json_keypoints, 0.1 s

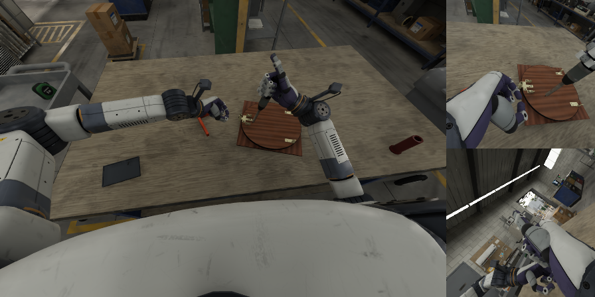R 492 -158 311, -14 96 24, 97 8 22, 0, tips 67 94 80, 22 35 64, 5 32 59, -11 29 55, -27 35 66. L 508 -81 155, -23 -71 -67, -97 17 15, 0, tips 17 -37 107, 18 -58 108, 6 -44 74, -10 -40 66, -21 -39 59. Base. Camera 116 -7 602, 49 -6 -87, -13 -99 0
{"right": {"points": [508.2, -273.7, 282.6, 482.2, -159.1, 309.1, 501.6, -157.5, 313.4], "thumb": [67.3, 94.0, 79.7], "index": [22.4, 35.3, 63.7], "middle": [5.4, 31.6, 58.5], "ring": [-11.1, 28.6, 54.6], "little": [-27.4, 35.5, 66.5]}, "left": {"points": [535.3, 4.3, 235.6, 498.6, -78.8, 156.6, 518.0, -82.2, 153.6], "thumb": [17.2, -36.7, 106.5], "index": [18.4, -57.7, 107.9], "middle": [6.1, -43.6, 73.7], "ring": [-9.6, -40.2, 65.6], "little": [-21.4, -39.0, 59.4]}, "base": [0.0, 0.0, 0.000]}

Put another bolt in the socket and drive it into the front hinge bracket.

{"right": {"points": [481.2, -325.7, 278.6, 471.8, -207.3, 298.3, 491.4, -208.1, 302.4], "thumb": [63.8, 96.0, 79.7], "index": [22.5, 36.0, 60.9], "middle": [4.7, 35.7, 56.4], "ring": [-11.2, 31.4, 50.7], "little": [-27.8, 36.6, 63.5]}, "left": {"points": [503.3, -51.2, 260.3, 477.2, -119.9, 164.9, 497.0, -121.8, 162.9], "thumb": [17.2, -38.7, 105.5], "index": [18.4, -56.5, 107.7], "middle": [6.0, -43.9, 73.9], "little": [-21.1, -39.3, 59.2]}, "base": [0.0, -0.2, 0.000]}
